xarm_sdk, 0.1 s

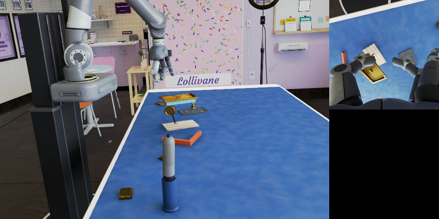R 357 227 214, -2 0 -100, 4 100 0, 40, tips 0 -33 158, 30 122 159, 0 30 160, -30 125 157. Base. Camera 780 -1210 504, -26 92 -28, 96 26 -6
arm.set_servo_cartesian([356.7, 226.8, 213.8, -179.9, -1.0, 177.8])
arm.set_gripper_position(225)
arm.move_thumb(0.0, -33.4, 157.9)
arm.move_index(30.3, 122.3, 159.2)
arm.move_middle(0.0, 30.3, 160.1)
arm.move_ring(-30.3, 124.8, 157.0)
base.move(0.0, 0.0, 0.0)

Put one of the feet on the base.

arm.set_servo_cartesian([342.8, 276.6, 207.7, -180.6, -1.0, 179.3])
arm.set_gripper_position(229)
arm.move_thumb(0.0, -33.2, 157.9)
arm.move_index(30.3, 124.6, 157.2)
arm.move_middle(0.0, 30.9, 160.6)
arm.move_ring(-30.3, 125.1, 156.7)
